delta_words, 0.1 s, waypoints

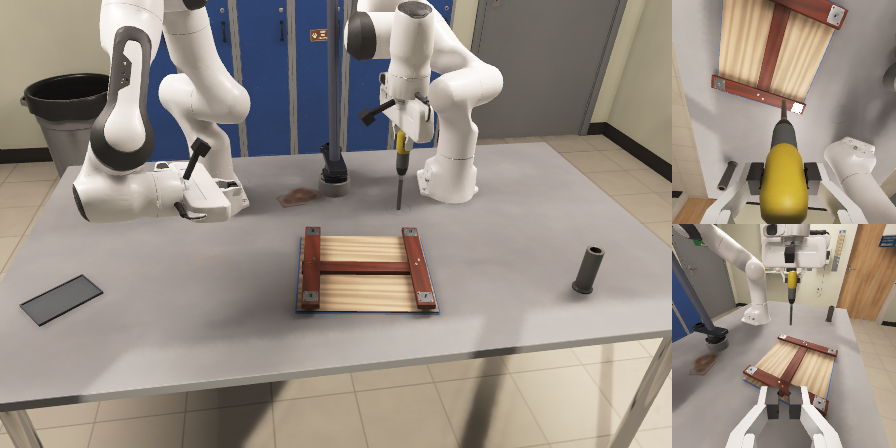R -200 526 925, 87 14 47, 48 0 -88, 8. L 163 485 1089, 1 100 1, -33 0 95, 34. Camera 1576, 1 55 84, 100 -2 0

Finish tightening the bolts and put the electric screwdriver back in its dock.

R right 0 tipaway 0 open 1 L right 72 up 1 near 19 ccw 1 close 34
